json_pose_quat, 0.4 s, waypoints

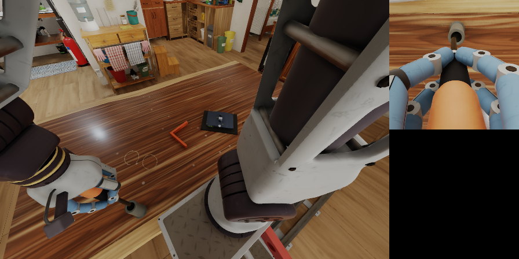R 471 279 1019, -2 -4 -100, 5 100 -4, 1, tips 19 -8 146, 18 9 146, -18 8 146, -18 -7 147. Base. Head -34 50. Camera 282 147 1359, 53 -36 -77, -56 -83 0
{"arm": {"position": [0.471, 0.279, 1.019], "rotation": [0.012, -0.024, -0.999, 0.019], "gripper": 0.001, "thumb": [0.019, -0.008, 0.146], "index": [0.018, 0.009, 0.146], "middle": [-0.018, 0.008, 0.146], "ring": [-0.018, -0.007, 0.147]}, "base": [0.000, 0.000, 0.000], "head": [-0.595, 0.873]}

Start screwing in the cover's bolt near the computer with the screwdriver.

{"arm": {"position": [0.470, 0.279, 1.024], "rotation": [0.013, -0.023, -0.999, 0.020], "gripper": 0.000, "thumb": [0.018, 0.002, 0.141], "index": [0.018, -0.009, 0.137], "middle": [-0.018, -0.007, 0.138], "ring": [-0.018, 0.011, 0.138]}, "head": [-0.594, 0.873]}
